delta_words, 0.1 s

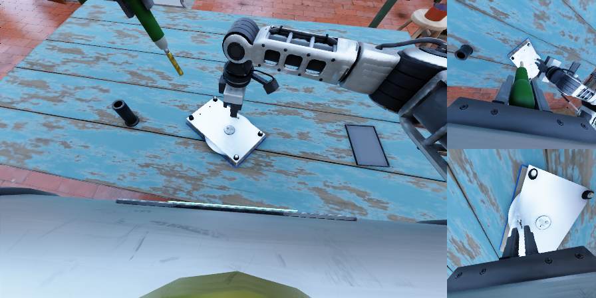R 34 406 329, 0 100 0, -23 0 -97, 12. L -159 156 373, 33 94 -10, 94 -34 -4, 34. Base. Head 4 64. Camera 1235, 0 90 44, 100 0 0

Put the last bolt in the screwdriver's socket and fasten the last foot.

R down 4 L up 1 tipaway 0 close 34 B500500500
